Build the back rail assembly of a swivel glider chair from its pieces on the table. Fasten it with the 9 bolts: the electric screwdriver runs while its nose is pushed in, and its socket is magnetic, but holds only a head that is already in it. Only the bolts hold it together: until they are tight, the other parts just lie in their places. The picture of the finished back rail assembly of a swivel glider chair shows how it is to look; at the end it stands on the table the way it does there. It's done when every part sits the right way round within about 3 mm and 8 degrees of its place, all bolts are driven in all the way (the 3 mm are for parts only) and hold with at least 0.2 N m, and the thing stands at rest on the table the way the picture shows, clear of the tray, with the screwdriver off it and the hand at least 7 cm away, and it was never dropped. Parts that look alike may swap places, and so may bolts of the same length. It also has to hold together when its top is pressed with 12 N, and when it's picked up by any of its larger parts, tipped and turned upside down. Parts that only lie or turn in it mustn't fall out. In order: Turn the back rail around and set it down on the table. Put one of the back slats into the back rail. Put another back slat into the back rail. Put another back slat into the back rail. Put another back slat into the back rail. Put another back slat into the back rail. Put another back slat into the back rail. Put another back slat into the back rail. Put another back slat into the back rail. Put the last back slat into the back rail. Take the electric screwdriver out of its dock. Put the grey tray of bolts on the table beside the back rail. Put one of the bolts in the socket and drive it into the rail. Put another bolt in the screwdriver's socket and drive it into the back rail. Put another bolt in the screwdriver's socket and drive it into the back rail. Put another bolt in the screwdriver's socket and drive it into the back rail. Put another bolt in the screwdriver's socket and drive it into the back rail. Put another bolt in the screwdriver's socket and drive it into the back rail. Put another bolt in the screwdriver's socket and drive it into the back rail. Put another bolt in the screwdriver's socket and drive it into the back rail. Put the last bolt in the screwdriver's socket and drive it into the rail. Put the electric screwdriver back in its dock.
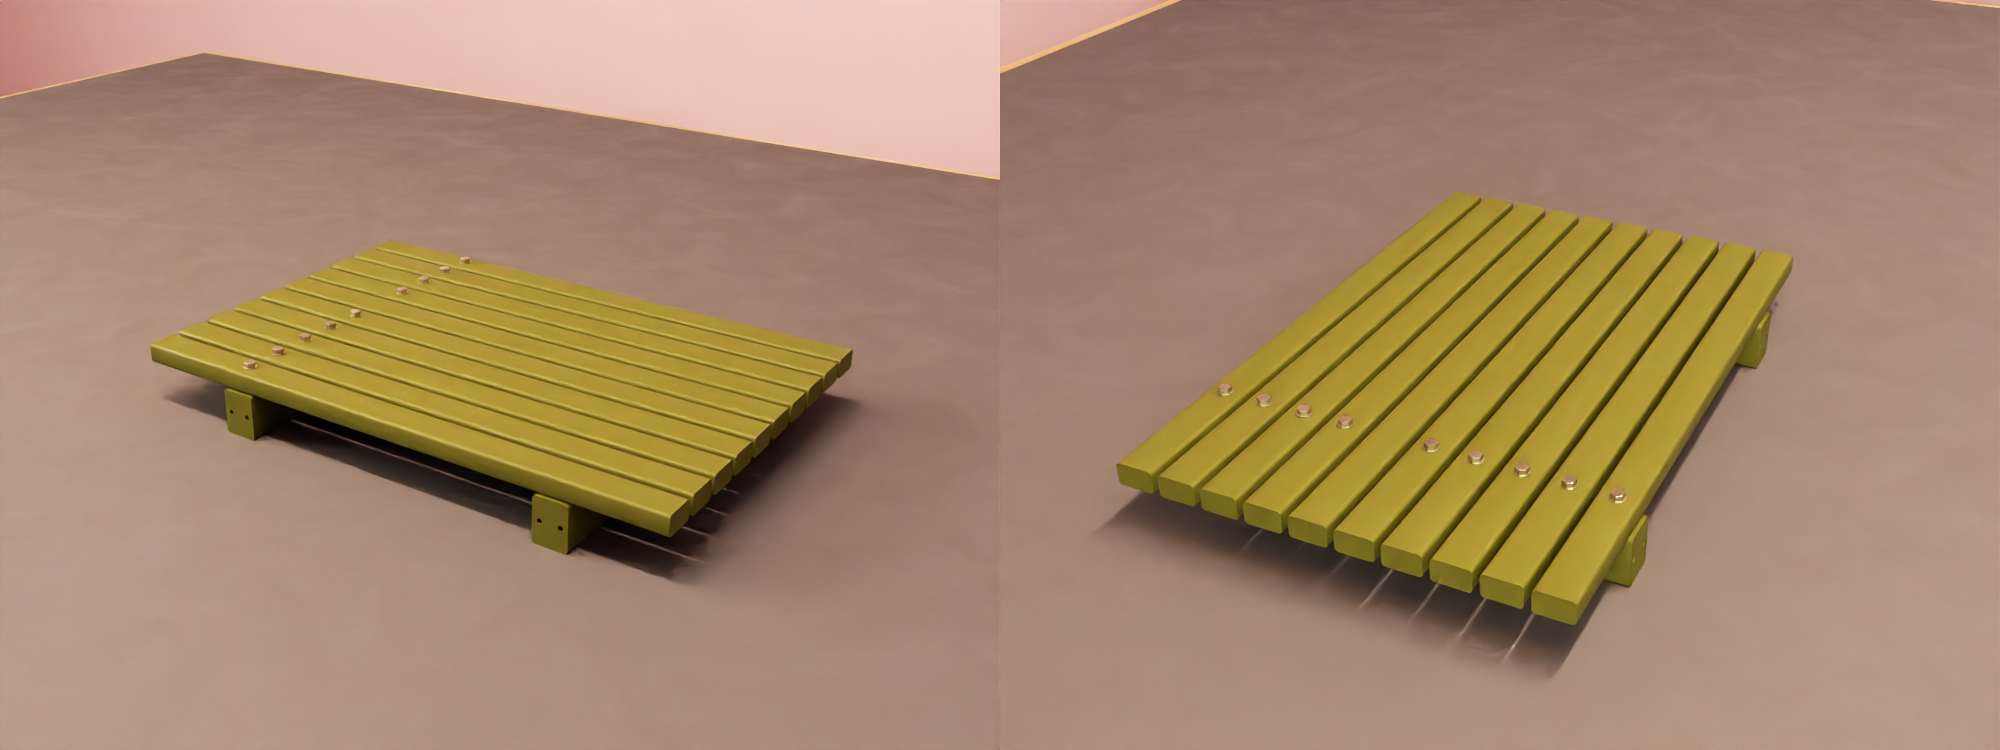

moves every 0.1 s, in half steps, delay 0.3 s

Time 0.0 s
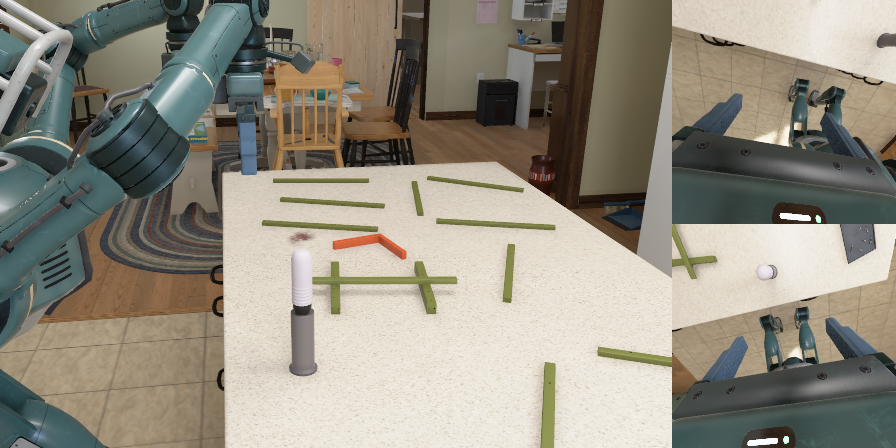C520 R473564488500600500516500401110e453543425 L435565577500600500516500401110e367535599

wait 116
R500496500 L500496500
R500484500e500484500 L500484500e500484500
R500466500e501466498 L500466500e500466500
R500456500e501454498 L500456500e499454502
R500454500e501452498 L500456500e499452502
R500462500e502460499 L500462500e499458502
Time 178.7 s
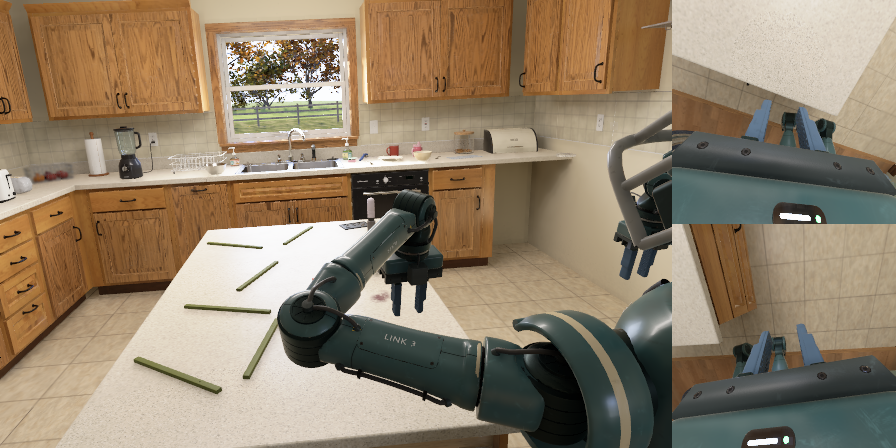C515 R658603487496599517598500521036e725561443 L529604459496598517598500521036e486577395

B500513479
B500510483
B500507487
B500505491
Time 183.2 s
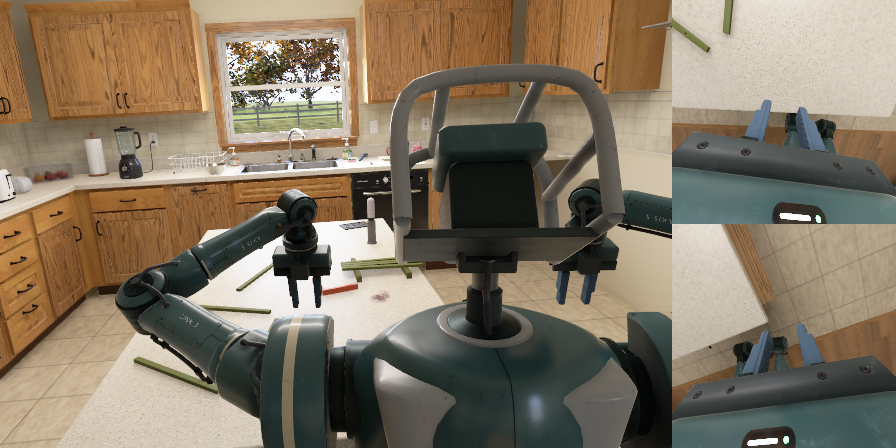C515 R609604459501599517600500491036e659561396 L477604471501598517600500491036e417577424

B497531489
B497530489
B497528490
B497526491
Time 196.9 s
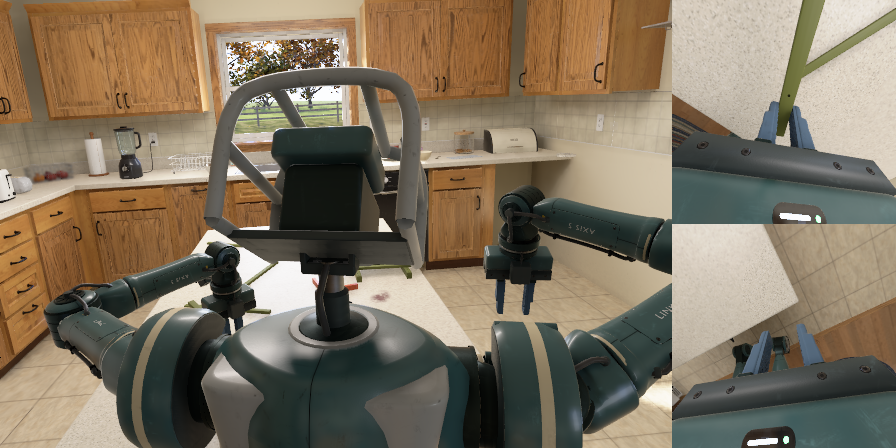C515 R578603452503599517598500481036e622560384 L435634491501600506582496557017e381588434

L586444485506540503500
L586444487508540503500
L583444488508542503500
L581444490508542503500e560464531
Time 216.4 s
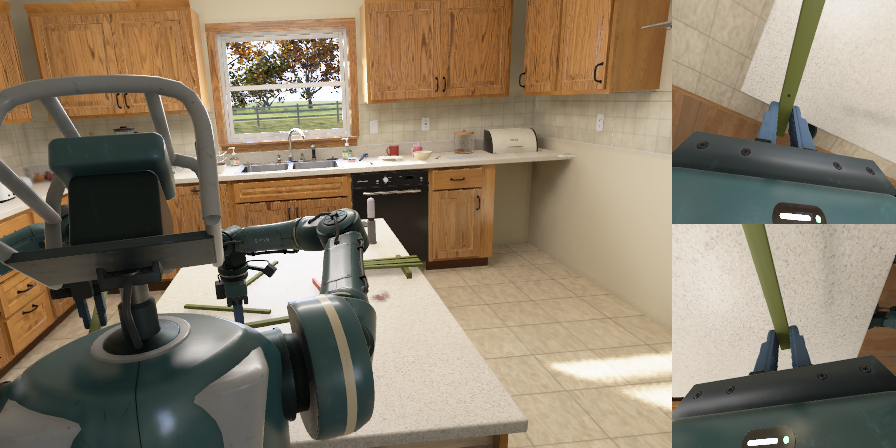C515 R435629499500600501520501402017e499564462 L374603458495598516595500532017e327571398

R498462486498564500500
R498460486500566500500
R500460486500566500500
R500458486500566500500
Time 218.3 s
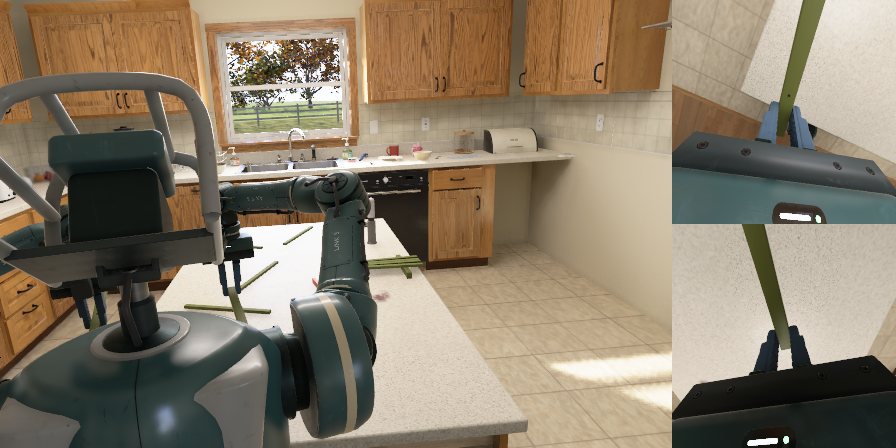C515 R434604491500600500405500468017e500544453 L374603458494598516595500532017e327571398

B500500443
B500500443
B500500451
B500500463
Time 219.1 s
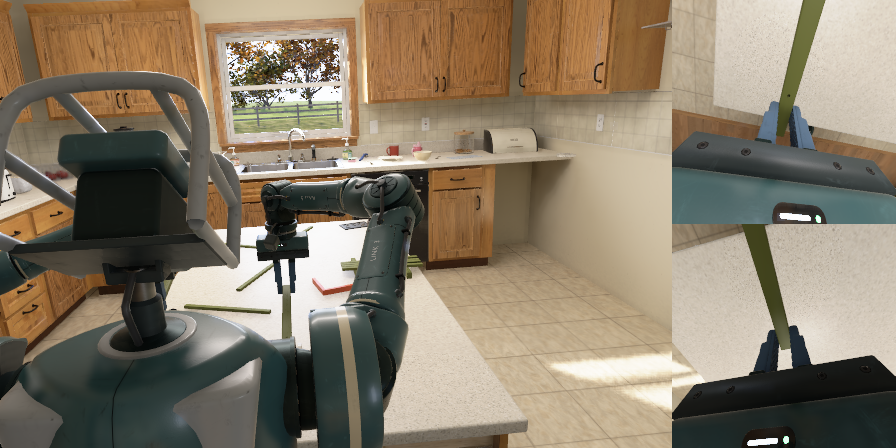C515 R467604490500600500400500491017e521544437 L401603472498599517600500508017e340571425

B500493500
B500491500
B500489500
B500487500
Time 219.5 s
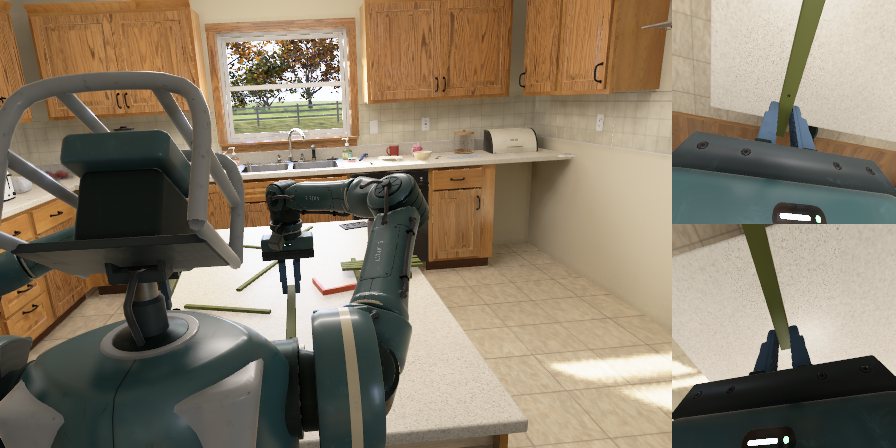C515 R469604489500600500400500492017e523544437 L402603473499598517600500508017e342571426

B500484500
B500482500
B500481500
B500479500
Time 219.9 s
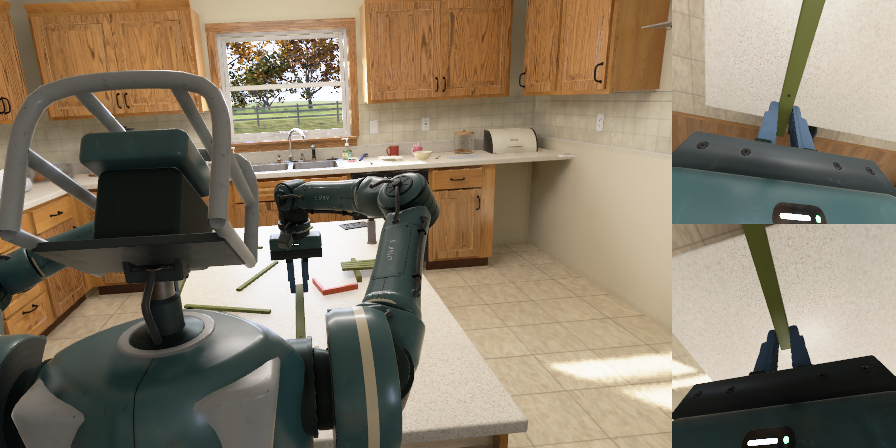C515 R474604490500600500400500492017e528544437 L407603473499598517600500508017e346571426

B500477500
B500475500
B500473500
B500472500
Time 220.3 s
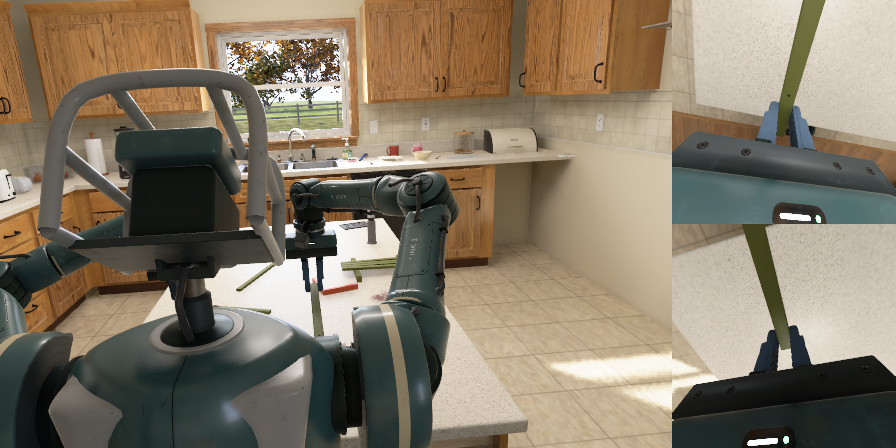C515 R482604491500600500400500492017e536544438 L416603474499598517600500508017e355571427

B499471500
B499469500
B500467500
B500466500
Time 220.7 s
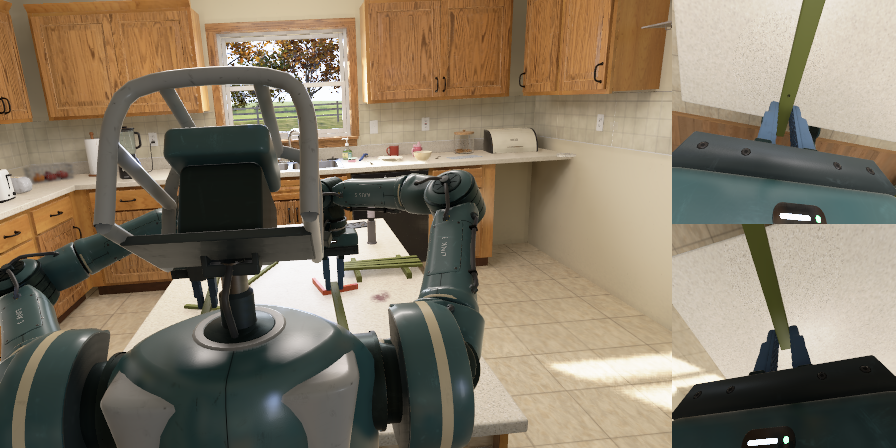C515 R494604492500600500400500492017e548544439 L428603475499598517600500508017e367571428

R500500500 B500465501
B500464501
B500463500
B500463500
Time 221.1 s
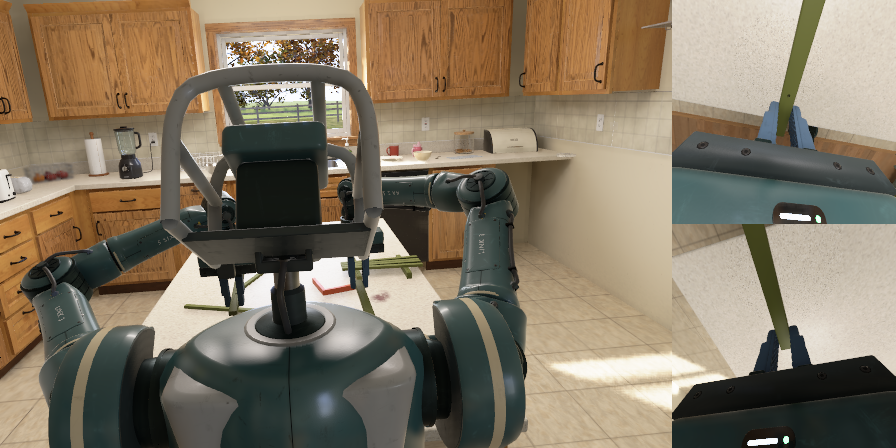C515 R508604493500600500400500492017e562544440 L442603476499598517600500508017e381571429

B500462500
B500461500
B500461500
B500460500
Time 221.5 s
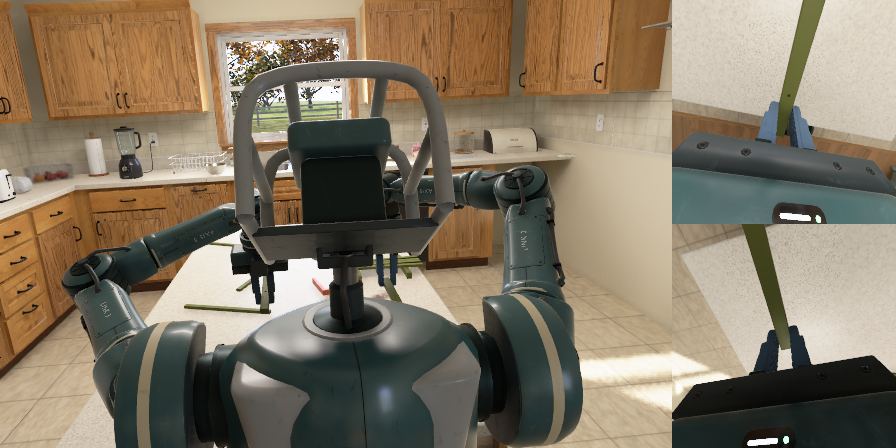C515 R524604494500600500400500491017e578544441 L458603477499598517600500508017e397571430

B500460501
B500460501
B500461500
B499461500
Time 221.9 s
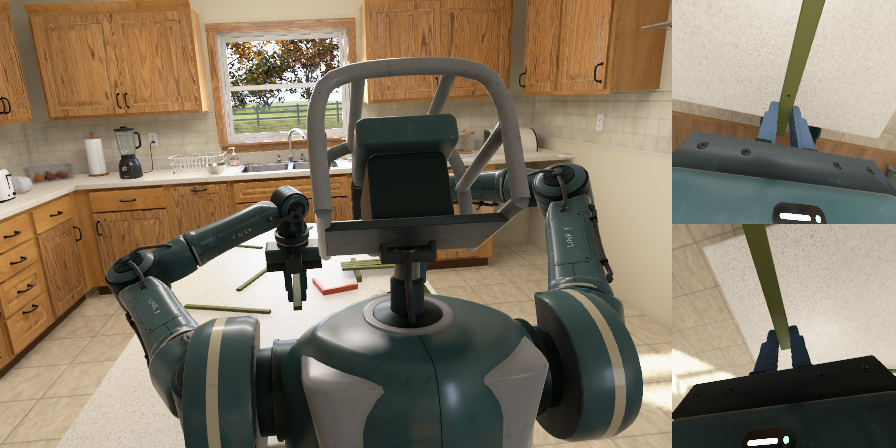C515 R541604495500600500400500491017e596544443 L475603478499598517600500508017e415571431

B499461500
B500461500
B500462500
B500463500
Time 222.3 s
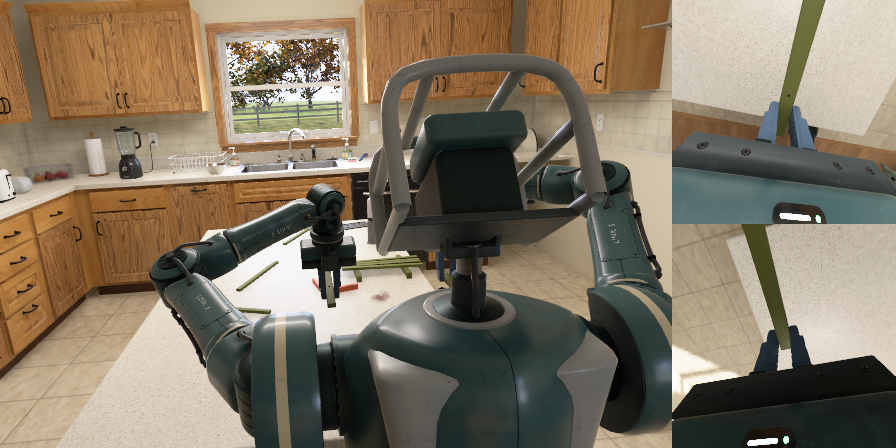C515 R559604497500600500400500491017e613544444 L493603480499598517600500508017e432571432

B500463500
B500464500
B500466501
B500467501
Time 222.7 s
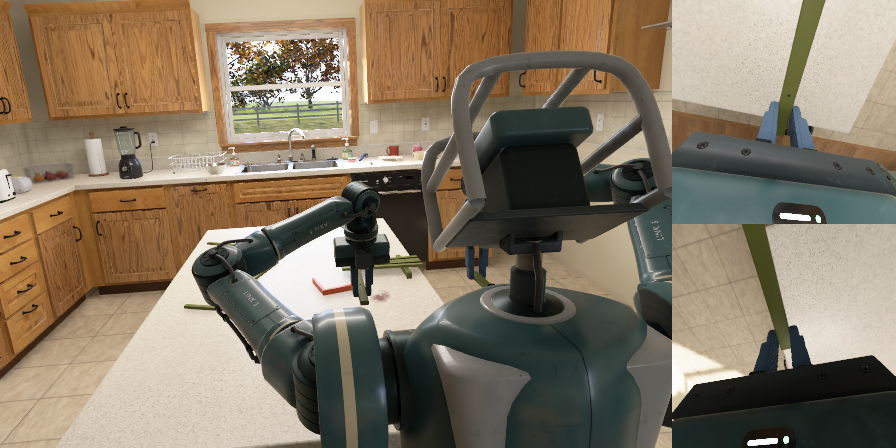C515 R576604498500600500400500491017e630544446 L510603481499598517600500508017e449571434

B500468500
B500469500
B500470500
B500472500
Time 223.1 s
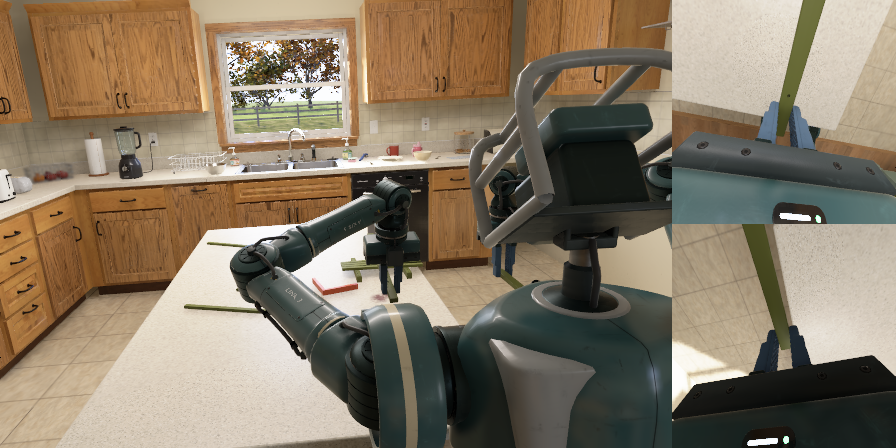C515 R591604499500600500400500491017e645544447 L525603482499598517600500508017e464571435

B500474500
B500476500
B499478500
B499479500
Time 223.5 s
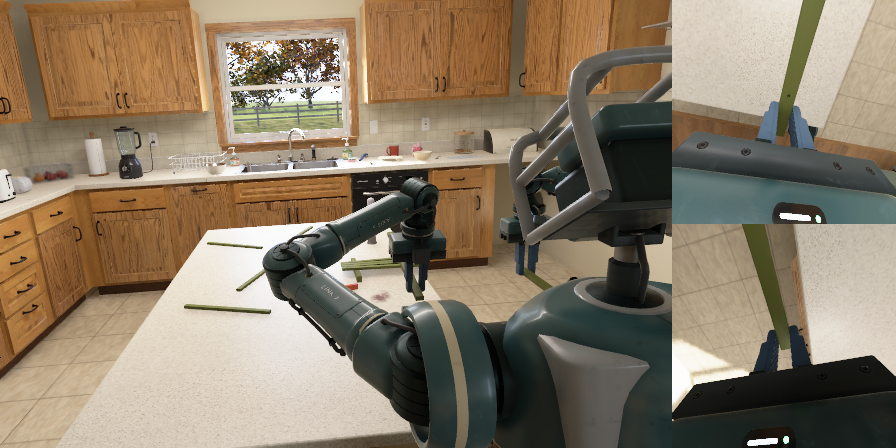C515 R604604500500600500400500491017e659544448 L538603483499598517600500508017e478571436

B500481500
B500483500
B500485500
B500488500
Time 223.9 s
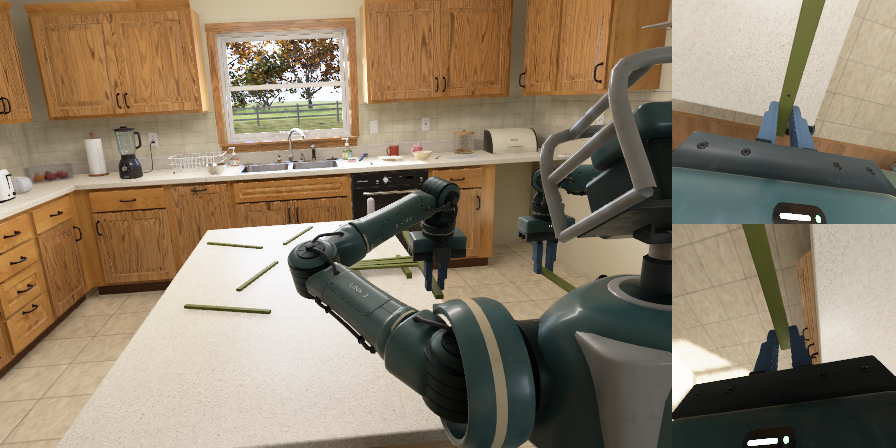C515 R614604501500600500400500491017e669544449 L548603484499598517600500508017e488571437

B500490500
B500492500
B500494500
B500496500
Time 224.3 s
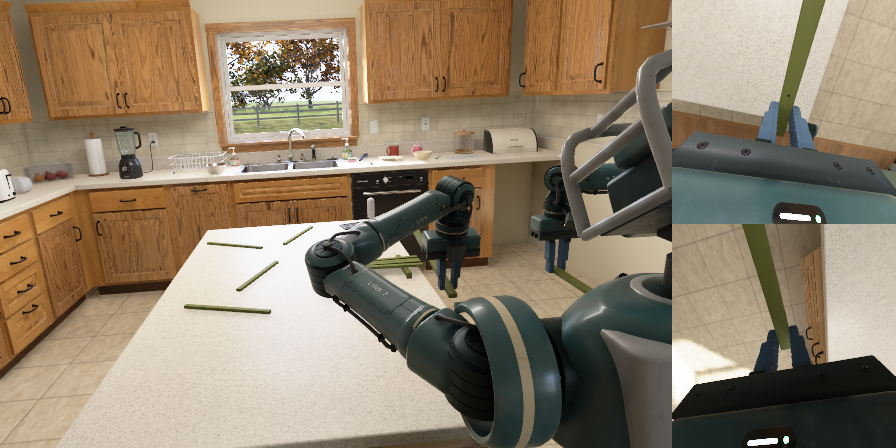C515 R621604501500600500400500491017e675544449 L555603484499598517600500508017e494571437

hold
B500498502
B500497506
B500494510
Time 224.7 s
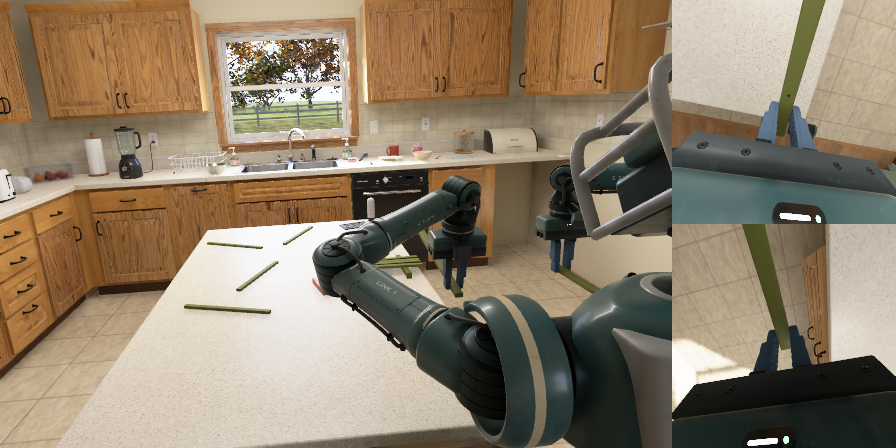C515 R624604502500600500400500491017e678544450 L558603485499598517600500508017e497571437

B500491514
B500489518
B501487522
B501484526
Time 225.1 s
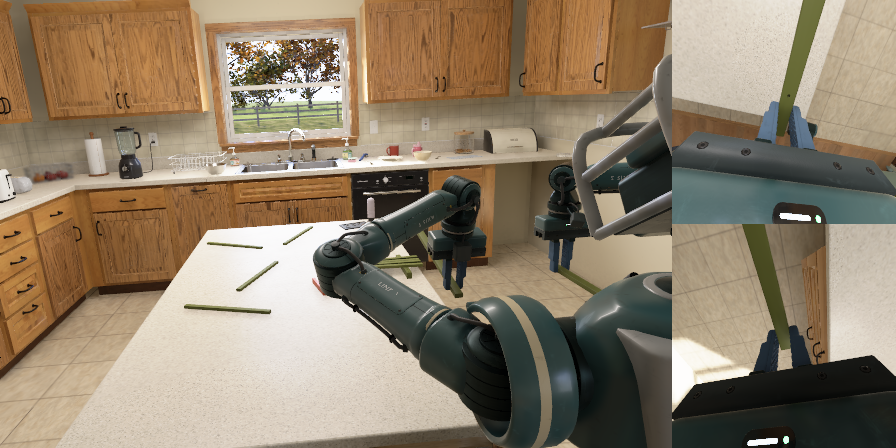C515 R623604502500600500401500490017e678544451 L557603484498598517600500510017e497571436

B500482530
B500480533
B501478537
B501476541
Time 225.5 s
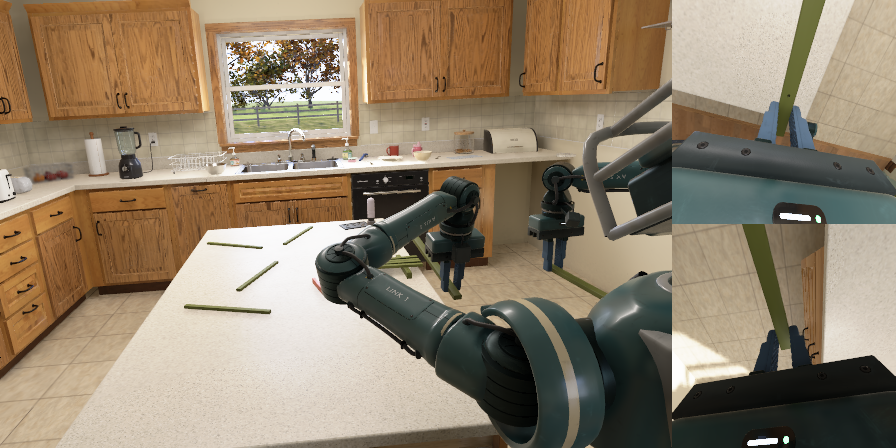C515 R620604504500600500401500483017e678544457 L555603482497598517599500517017e499571429

B501473545
B501472547
B502470549
B502469552
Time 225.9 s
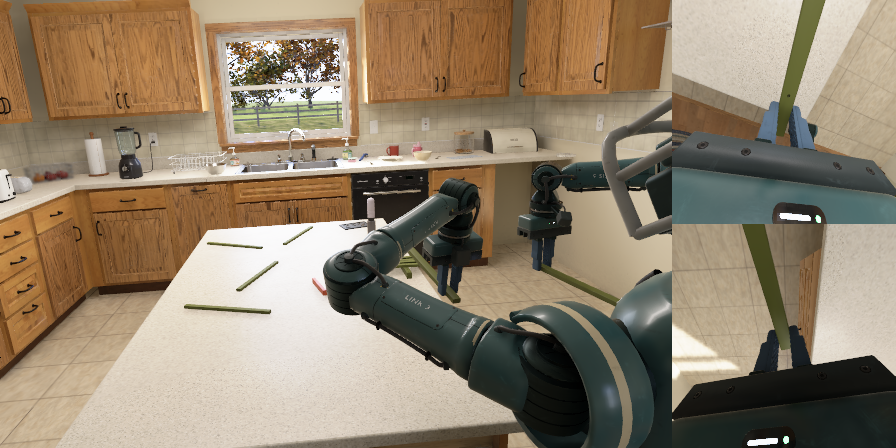C515 R614604507500600500404500472017e677544466 L552603477495598517596500528017e502571419

B502467556
B501466558
B501465559
B502463561
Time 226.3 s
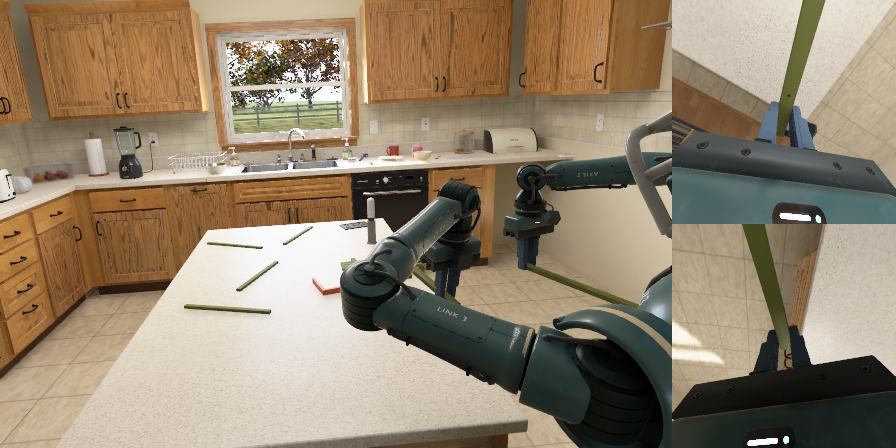C515 R606604509500600500409500457017e675544479 L550603470493598516591500542017e509571405

B503462563
B503462563
B502462564
B502461566
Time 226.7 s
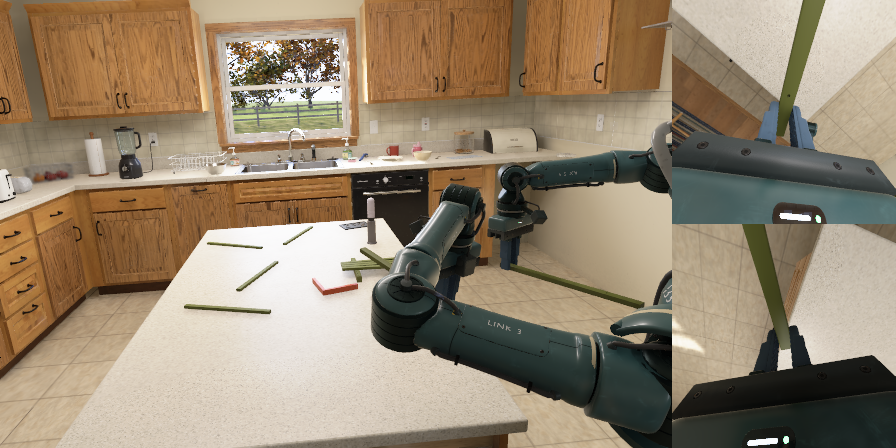C515 R596604510500600500419500442017e669544493 L547603461490598514581500558017e519571390

B502461567
B502461565
B502461565
B503461565
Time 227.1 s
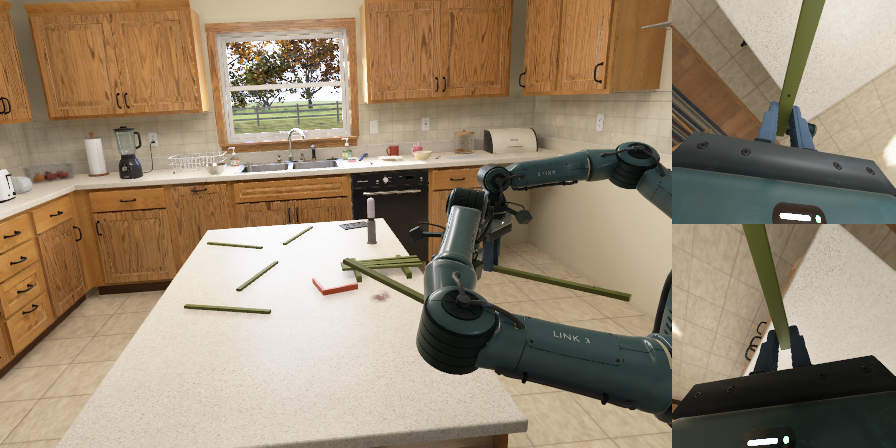C515 R584604509500600500432500427017e660544507 L547603452487598512568500573017e534571376

B503461565
B502462564
B502463563
B502464560
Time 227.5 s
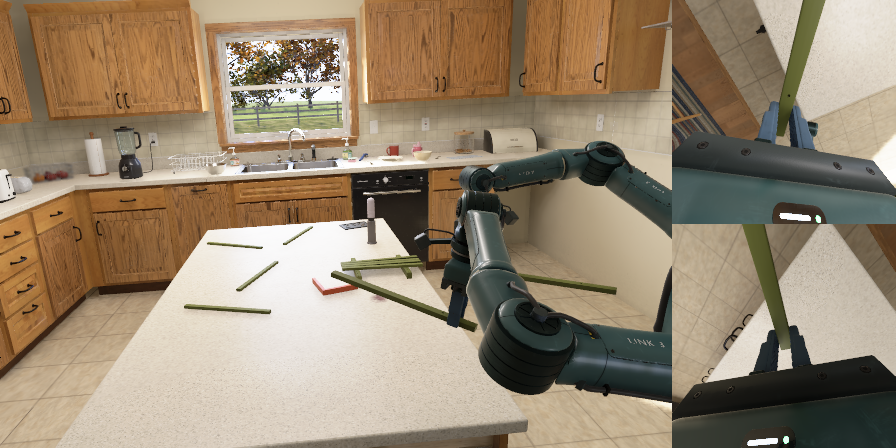C515 R574604506500600500448500414017e648544519 L548603443485598509552500585017e551571366

B502465558
B502467555
B502468554
B501469552
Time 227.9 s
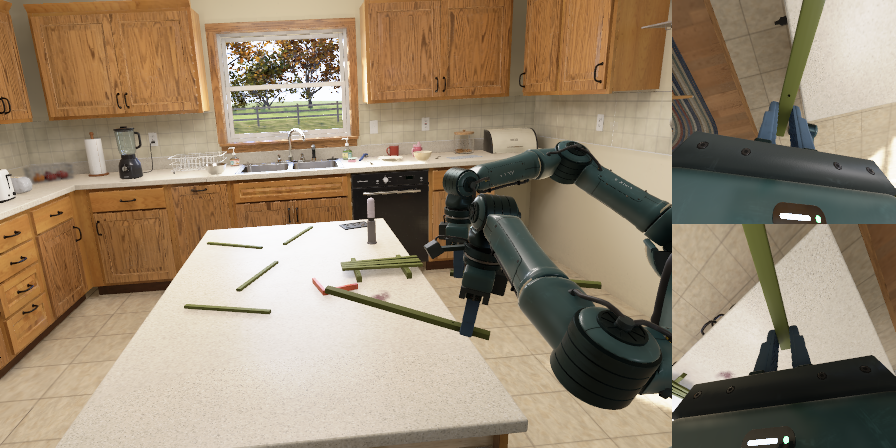C515 R564604501500600500466500406017e634544528 L551603434484598506535500594017e569571359

B501471548
B501473545
B501475543
B501477539
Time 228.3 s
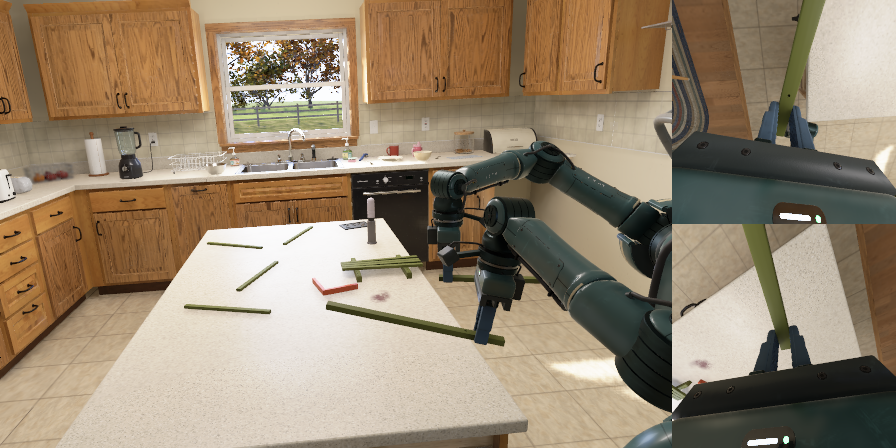C515 R556604496500600500482500402017e621544534 L555603427483598503519500598017e585571356

B501479536
B500481532
B500483528
B500486524
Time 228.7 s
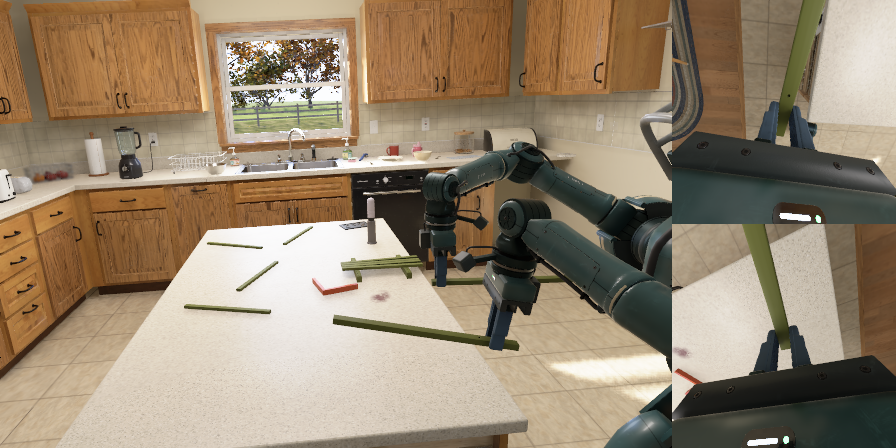C515 R551604490500600500495500400017e610544537 L559603422483598501505500600017e598571356

B501488520
B500491515
B500493511
B500496507
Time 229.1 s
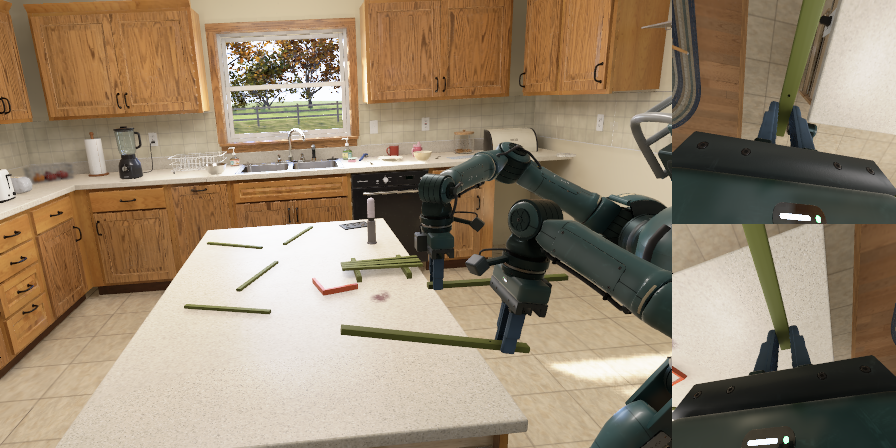C515 R549604486500600500504500400017e603544538 L563603419483598499496500600017e607571356

hold
hold
hold
hold
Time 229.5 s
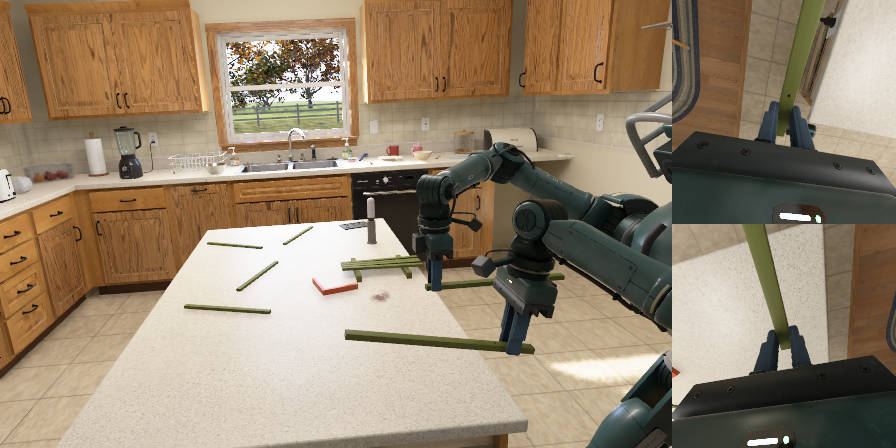C515 R547604485500600500508500400017e600544538 L564603418483598499493500600017e610571357

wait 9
B500499500
B500498500
B500496500
B500494500
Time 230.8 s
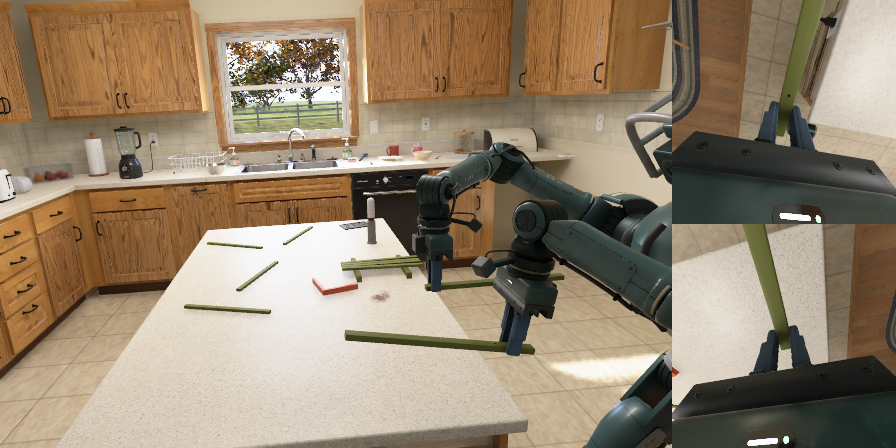C515 R547604484500600500508500400017e600544538 L564603418483598499493500600017e610571357

B500492500
B500491500
B500490500
B500488500
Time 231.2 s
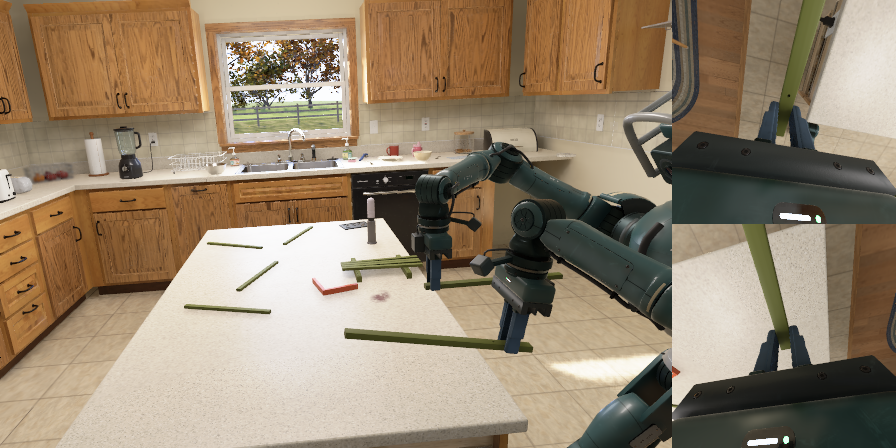C515 R547604486500600500508500400017e600544540 L564603420483598499493500600017e610571359

B500487500
B500485500
B500483500
B500482500
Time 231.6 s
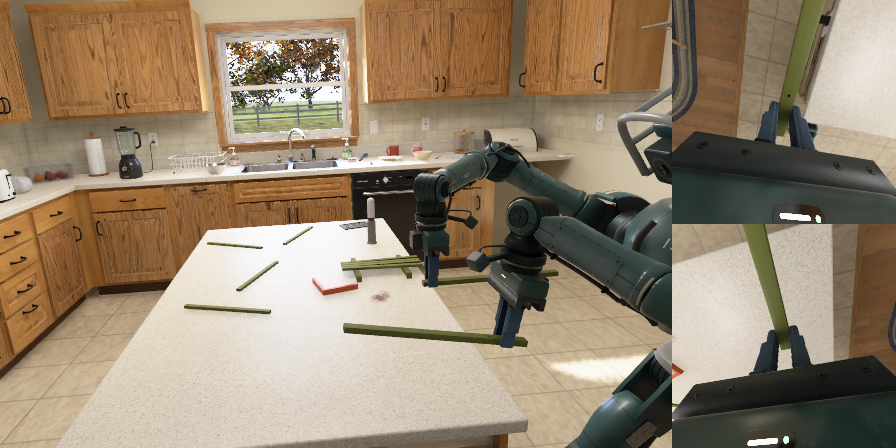C515 R547604491500600500508500400017e599544544 L563603425483598499493500600017e610571363

B500481500
B500479500
B500478500
B500477500
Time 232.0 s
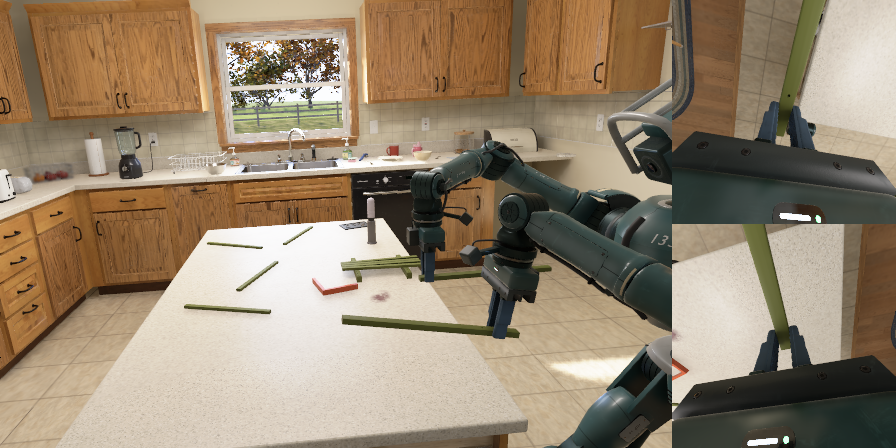C515 R546604499500600500508500400017e599544552 L563603433483598499493500600017e609571370

B500475500
B499474500
B499473500
B500472500
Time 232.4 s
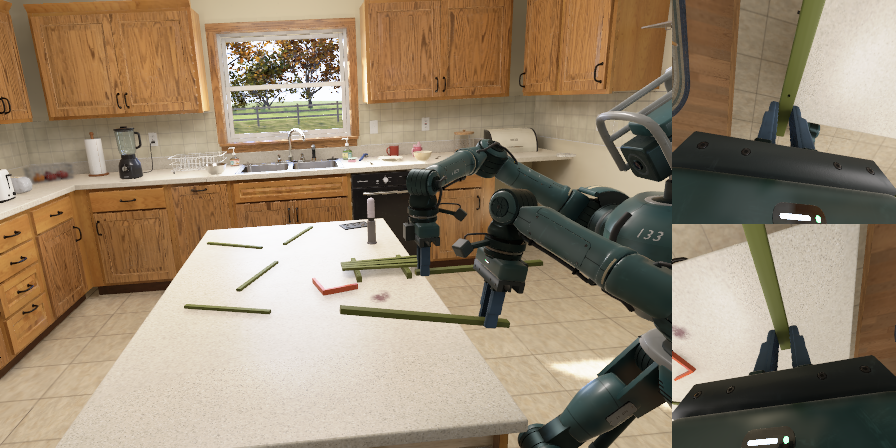C515 R545604509500600500508500400017e598544561 L562603442483598499493500600017e609571380

B500470500
B500470500
B500469500
B500468500
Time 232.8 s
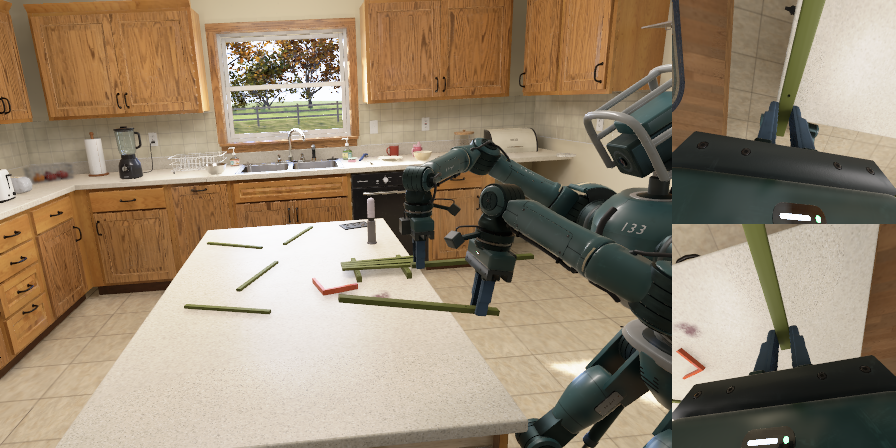C515 R545604521500600500508500400017e598544573 L561603455483598499493500600017e608571392

B500466500
B500465500
B500465500
B500465500
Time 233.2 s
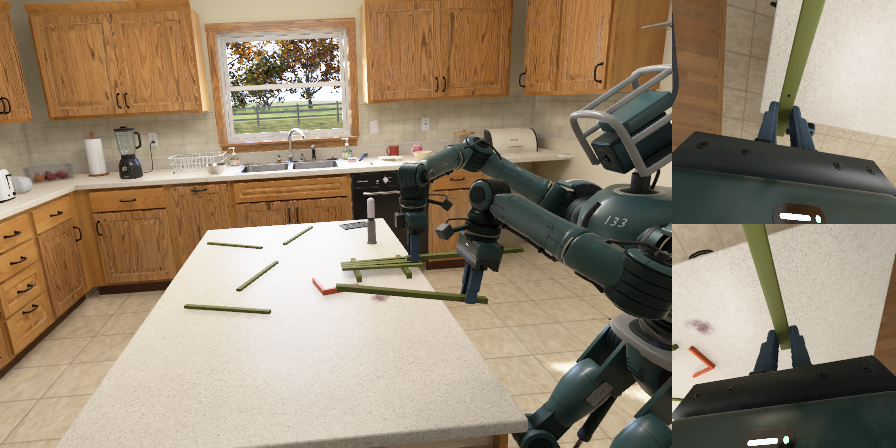C515 R544604535500600500508500400017e597544587 L560603469483598499493500600017e607571406

B500463500
B499462500
B499462500
B500462499
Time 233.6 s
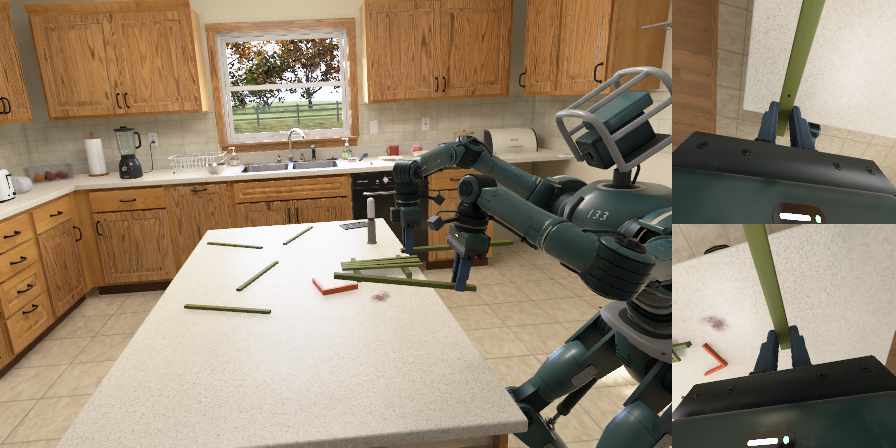C515 R543604551500600500508500400017e595544602 L559603484483598499493500600017e606571421

B500462500
B500461500
B500460500
B500460500
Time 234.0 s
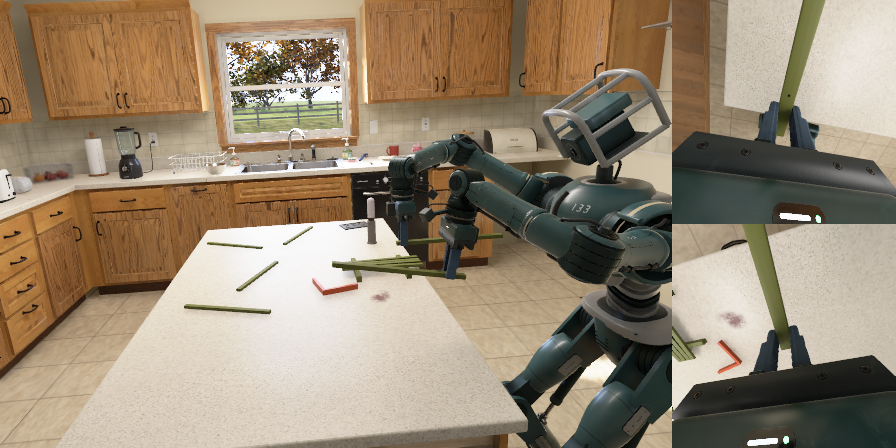C515 R541604568500600500508500400017e594544620 L558603501483598499493500600017e605571438

B500460500
B500460500
B500459500
B499459500
